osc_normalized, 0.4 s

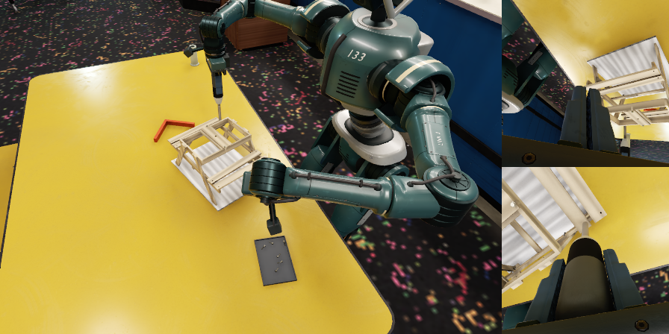R 398 -286 262, 0 0 -100, -9 -100 0, 36. L 431 242 287, -29 -51 -81, 87 -50 0, 2. Base. Camera 667 712 885, -26 -66 -70, -93 37 0

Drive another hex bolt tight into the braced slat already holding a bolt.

[-0.008, -0.012, 0.021, 0.017, -0.012, 0.000, 1.00, 0.000, 0.000, 0.000, 0.000, 0.000, 0.000, 0.99, 0.000, 0.000, 0.000]
